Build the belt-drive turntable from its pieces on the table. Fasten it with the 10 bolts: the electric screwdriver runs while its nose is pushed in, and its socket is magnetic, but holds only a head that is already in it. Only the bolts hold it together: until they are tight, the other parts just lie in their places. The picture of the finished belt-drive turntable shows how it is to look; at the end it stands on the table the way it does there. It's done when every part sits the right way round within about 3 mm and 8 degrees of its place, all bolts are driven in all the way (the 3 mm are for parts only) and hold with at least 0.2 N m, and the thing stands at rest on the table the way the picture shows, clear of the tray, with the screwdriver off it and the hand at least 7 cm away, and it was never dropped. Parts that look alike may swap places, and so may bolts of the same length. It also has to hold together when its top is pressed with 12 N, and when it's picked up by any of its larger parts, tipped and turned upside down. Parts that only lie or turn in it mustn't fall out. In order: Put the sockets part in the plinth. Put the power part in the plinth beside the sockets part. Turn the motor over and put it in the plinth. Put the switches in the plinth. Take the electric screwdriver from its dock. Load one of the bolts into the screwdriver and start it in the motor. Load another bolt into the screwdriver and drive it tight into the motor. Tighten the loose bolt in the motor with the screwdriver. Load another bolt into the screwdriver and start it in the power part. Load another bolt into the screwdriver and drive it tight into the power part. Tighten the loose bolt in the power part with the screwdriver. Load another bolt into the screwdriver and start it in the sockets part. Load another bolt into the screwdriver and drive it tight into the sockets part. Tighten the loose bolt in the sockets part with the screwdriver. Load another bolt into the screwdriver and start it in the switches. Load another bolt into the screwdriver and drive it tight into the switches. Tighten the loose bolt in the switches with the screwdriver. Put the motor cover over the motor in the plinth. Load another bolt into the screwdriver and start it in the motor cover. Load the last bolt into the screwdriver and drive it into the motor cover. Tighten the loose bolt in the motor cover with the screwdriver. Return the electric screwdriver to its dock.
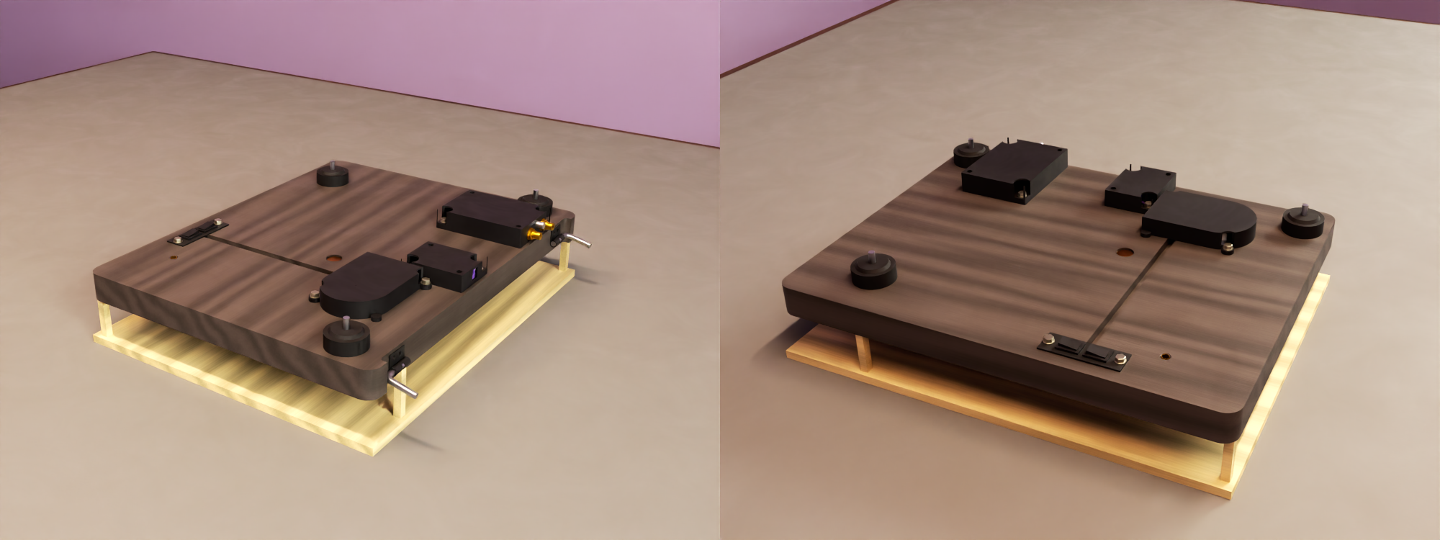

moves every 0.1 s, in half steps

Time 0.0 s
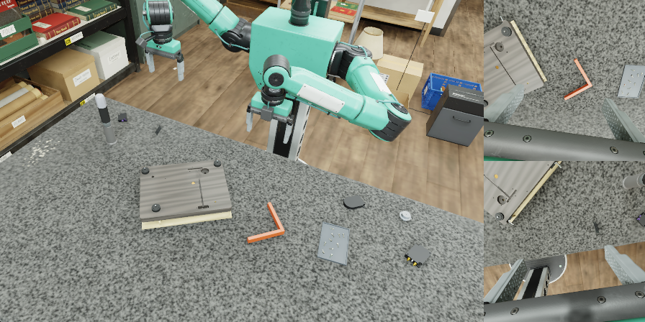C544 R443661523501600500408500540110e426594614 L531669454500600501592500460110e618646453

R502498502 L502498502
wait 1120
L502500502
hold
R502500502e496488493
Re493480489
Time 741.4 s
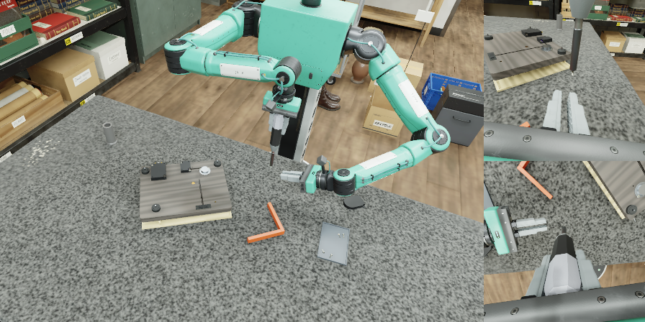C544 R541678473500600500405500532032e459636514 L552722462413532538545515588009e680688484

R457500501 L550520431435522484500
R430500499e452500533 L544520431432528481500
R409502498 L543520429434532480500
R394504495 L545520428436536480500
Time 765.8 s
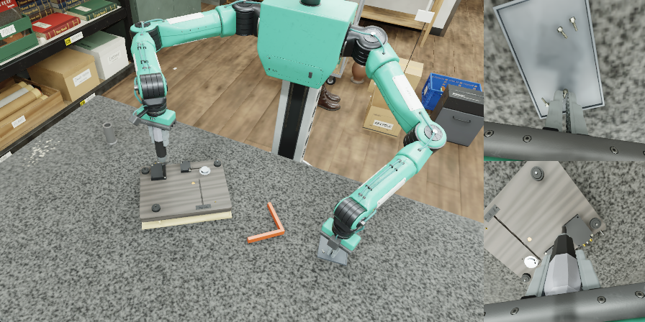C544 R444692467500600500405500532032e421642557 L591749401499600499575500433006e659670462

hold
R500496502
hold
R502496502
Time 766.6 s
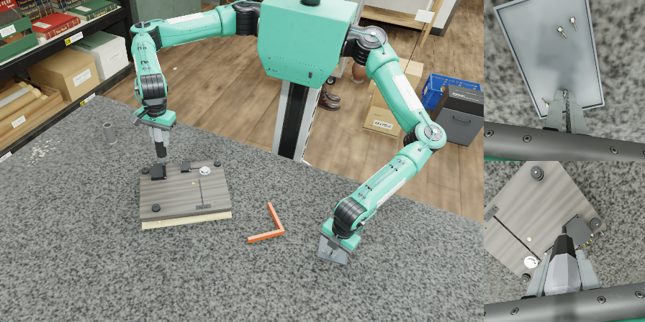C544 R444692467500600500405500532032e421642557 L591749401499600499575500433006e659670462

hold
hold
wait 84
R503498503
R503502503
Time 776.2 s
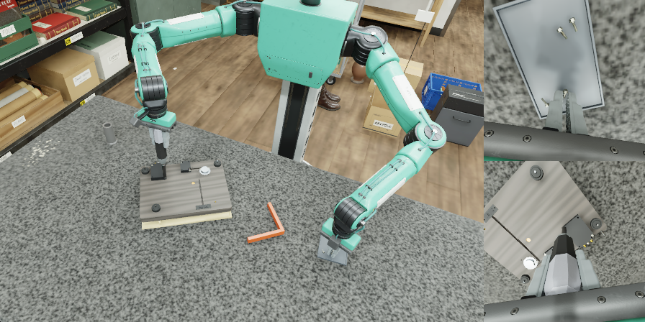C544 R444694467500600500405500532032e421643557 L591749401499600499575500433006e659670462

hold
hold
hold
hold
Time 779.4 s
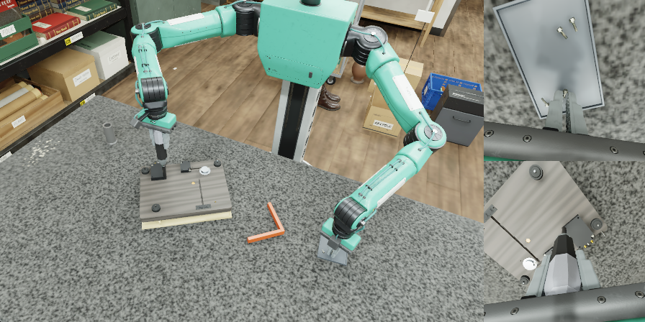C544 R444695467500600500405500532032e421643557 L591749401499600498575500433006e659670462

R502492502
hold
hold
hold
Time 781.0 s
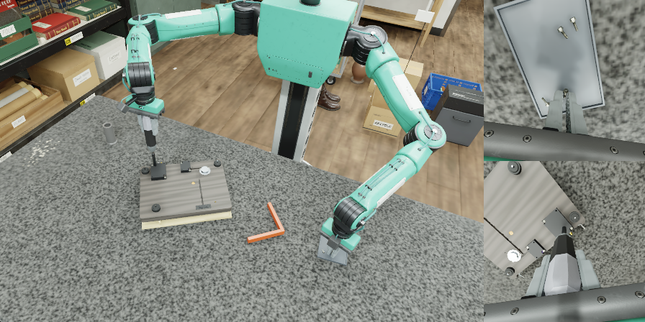C544 R433689477500600500405500532032e416640569 L590749401499600498575500433006e659670462

R482500520
R491502512
R495504507
R501502504
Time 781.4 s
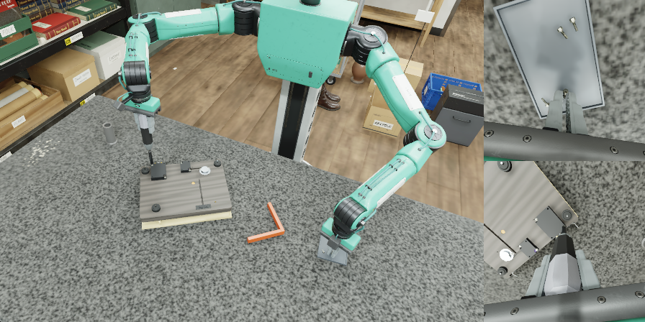C544 R430690480500600500405500532032e415641572 L591749401499600499575500433006e659670462

hold
hold
hold
hold
R500496502
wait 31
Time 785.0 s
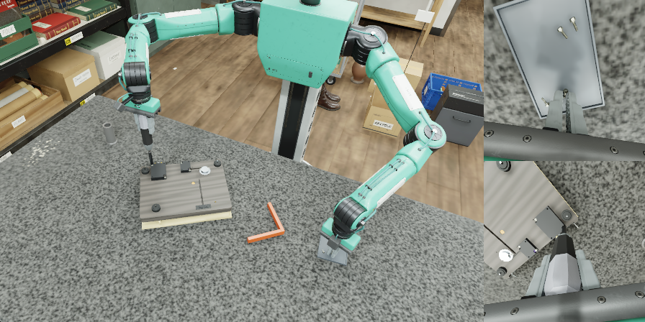C544 R430691480500600500405500532032e415641572 L591749401499600498575500433006e659670462

hold
hold
hold
hold
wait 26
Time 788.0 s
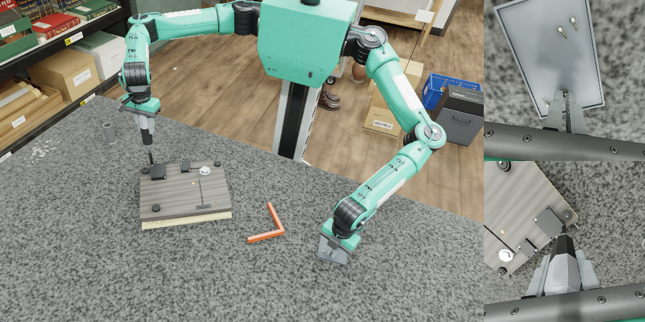C544 R430691480500600500405500532032e415641572 L591749401499600499575500433006e659670462

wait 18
R502496502
R502498502
R502502502
R502502502
R502502502
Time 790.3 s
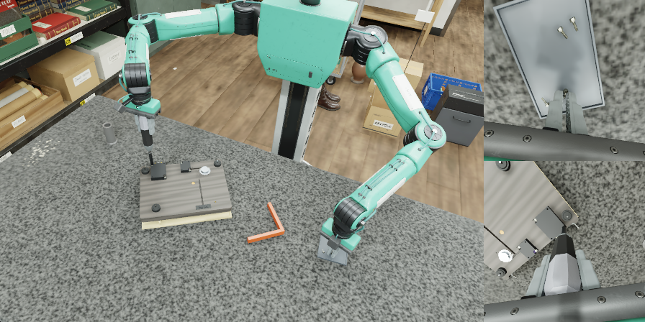C544 R430692480500600500405500532032e415642572 L591749401499600499575500433006e659670462

hold
hold
R500496502
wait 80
R502498502
R503502503
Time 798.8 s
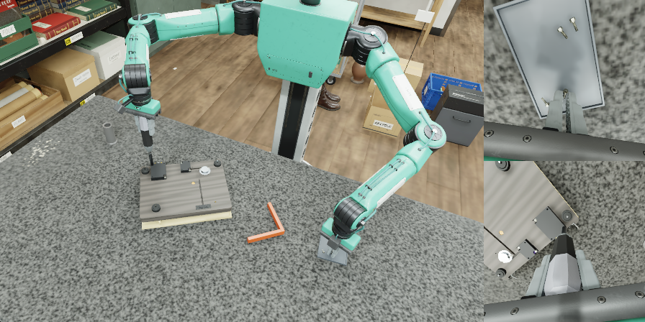C544 R430692480500600500405500532032e415642572 L591749401499600498575500433006e659670462

R503506503
R503510503
hold
R502506502
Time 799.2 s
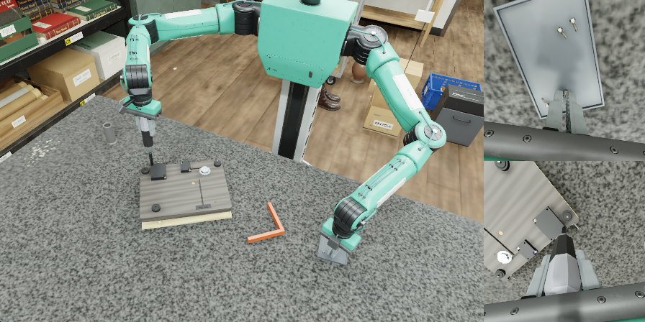C544 R430693480500600500405500532032e415642572 L591749401499600498575500433006e659670462

hold
R502506502
hold
R500502502
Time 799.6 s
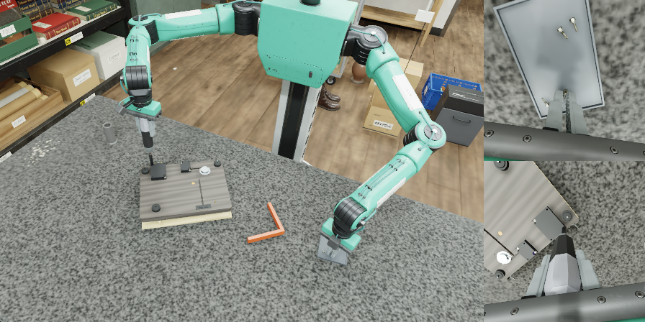C544 R430694480500600500405500532032e415642572 L591749401499600498575500433006e659670462

hold
hold
hold
R502504502
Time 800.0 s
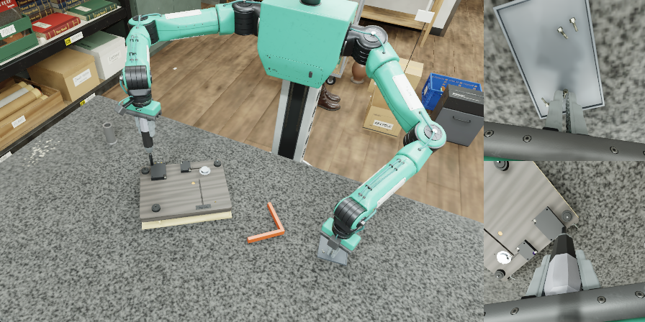C544 R430694480500600500405500532032e415642572 L591749401499600498575500433006e659670462

hold
R502506502
hold
R500506502
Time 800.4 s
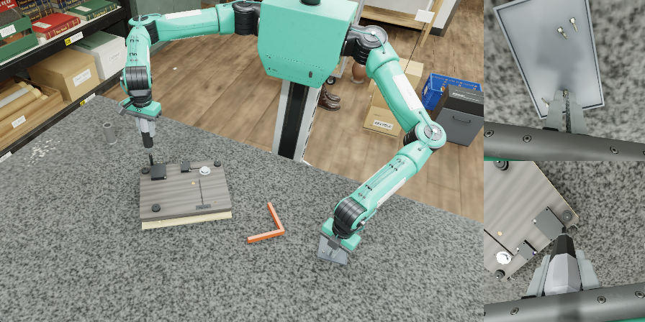C544 R430694480500600500405500532032e416643572 L591749401499600498575500433006e659670462

hold
hold
hold
R502506502
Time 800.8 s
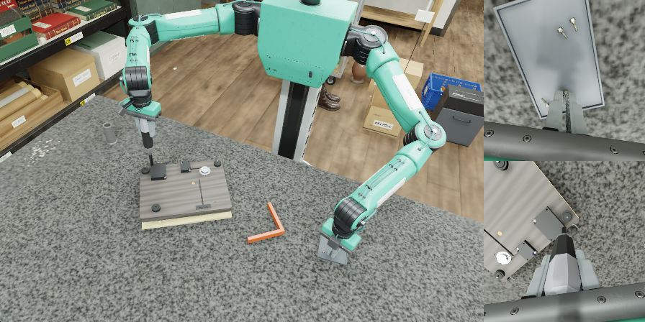C544 R430694480500600500405500532032e416643572 L591749401499600498575500433006e659670462

hold
hold
hold
R500506502
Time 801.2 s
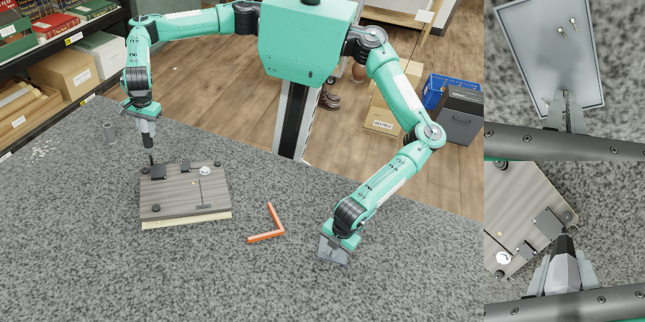C544 R430694480500600500405500532032e416643572 L591749401499600498575500433006e659670462

hold
hold
hold
R500506502
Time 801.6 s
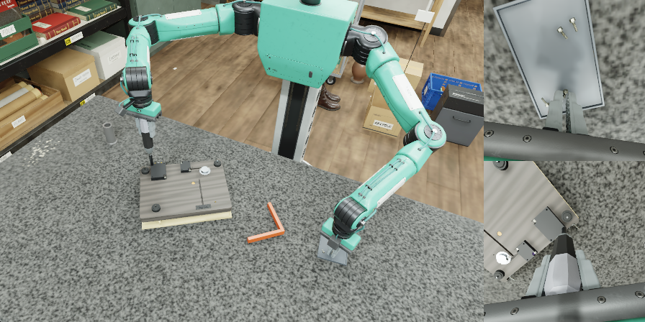C544 R430694480500600500405500532032e416643572 L591749401499600498575500433006e659670462

hold
hold
R500506502
hold
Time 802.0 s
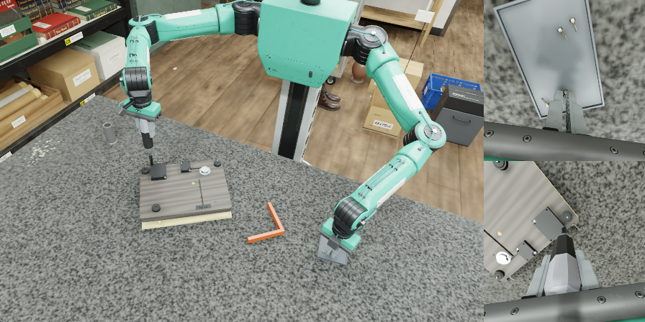C544 R430695480500600500405500532031e416643572 L591749401499600498575500433006e659670462

hold
hold
hold
hold
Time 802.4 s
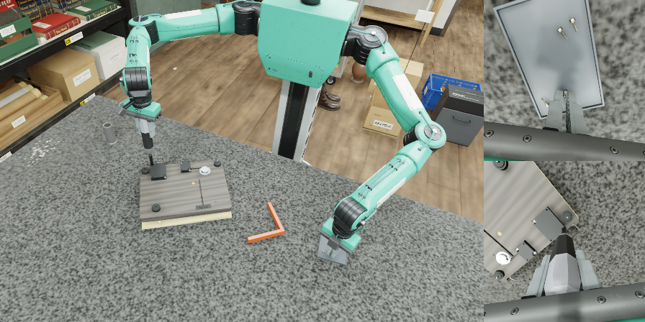C544 R430695480500600500405500532032e415643572 L591749401499600498575500433006e659670462

R500500502
R500494502
R502494502
hold
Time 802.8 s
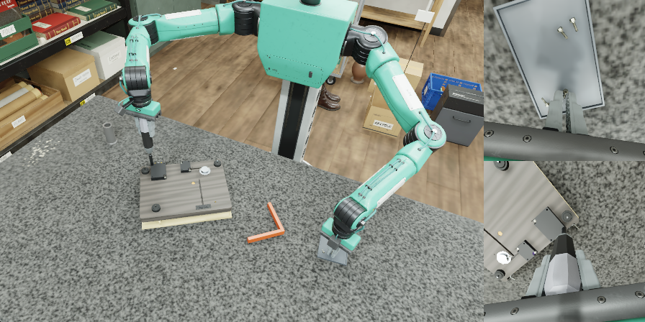C544 R430694480500600500405500532032e415643572 L591749401499600499575500433006e659670462

hold
hold
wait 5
R500502502
R500504502
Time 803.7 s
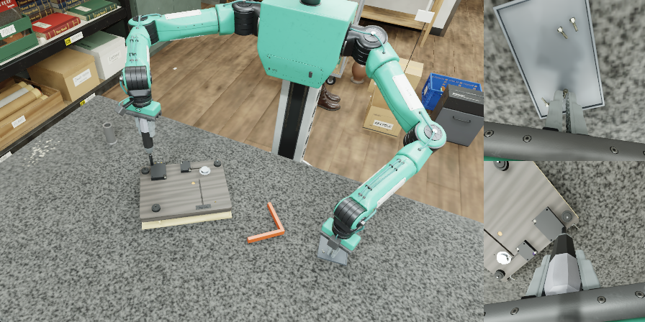C544 R430694480500600500405500532032e415643572 L591749401499600498575500433006e659670462

R500508502
hold
R500506502
hold
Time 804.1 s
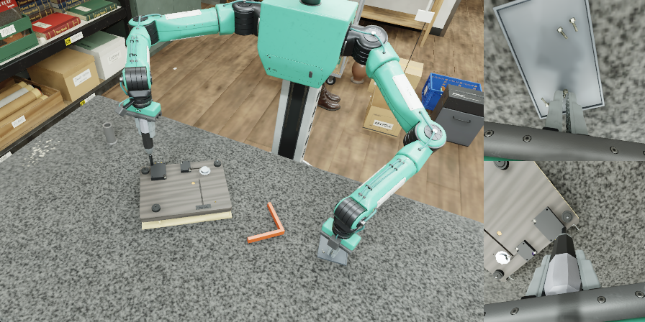C544 R430695480500600500405500531032e415643572 L591749401499600498575500433006e659670462

hold
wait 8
R500500502
R502494502
R502492502
